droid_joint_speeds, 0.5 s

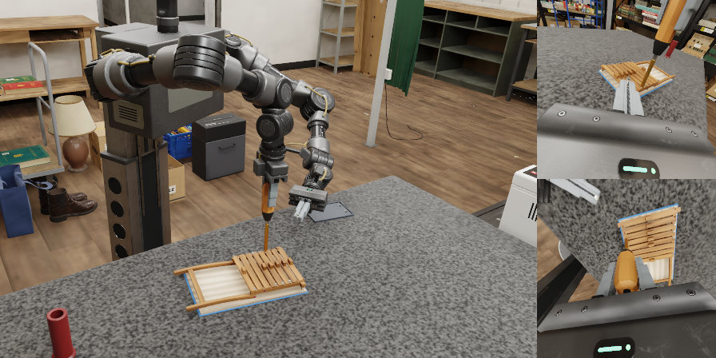R joints 110 16 -119 106 -63 13 -54, 497 -141 199, -2 -2 -100, 78 -62 0, 31. L joints 61 27 -108 84 14 20 -118, 538 -29 102, 17 -97 -16, -99 -17 0, 2. Torso joints 744. Base. Camera 1051 -1158 829, -43 79 -44, 86 50 5

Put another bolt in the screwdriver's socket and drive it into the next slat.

[0.00, 0.00, 0.01, 0.01, 0.00, 0.00, 0.01, 1.00, 0.00, 0.00, 0.00, 0.00, 0.00, 0.00, 0.00, 0.97, 0.000, 0.000, 0.000, 0.000]
